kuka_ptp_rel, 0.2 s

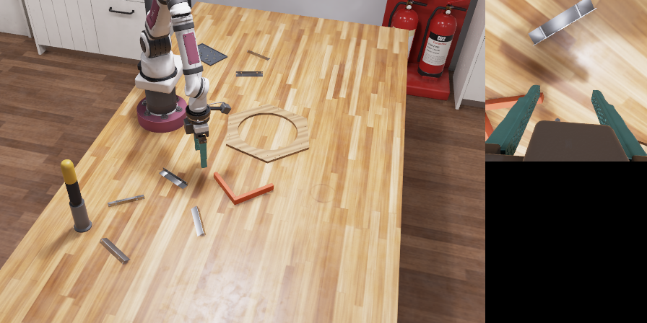R joints 48 26 129 -5 30 92, 208 -221 64, 1 2 -100, -51 86 1, 70. Camera 603 -1361 1107, -17 73 -66, 97 25 2

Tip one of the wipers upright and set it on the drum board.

PTP_REL {A1 7.55, A2 1.31, A3 -1.96, A4 -0.11, A5 0.74, A6 7.25}
